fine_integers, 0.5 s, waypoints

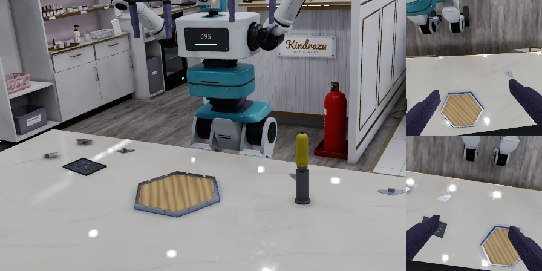R 437 -55 464, 0 0 -100, 0 100 0, 128. L 357 299 506, 5 -3 -100, -9 99 -4, 128. Base. Camera 1940 1020 721, -81 -48 -34, -49 87 -7
43746,-5493,46375,-25,-31405,-12,12800,35664,29940,50595,-1483,30903,-538,12800,0,0,0

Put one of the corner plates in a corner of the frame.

43722,-5463,46410,-24,-31411,-2,12800,34363,45894,46888,-6900,28633,-3525,12800,1,-1,0
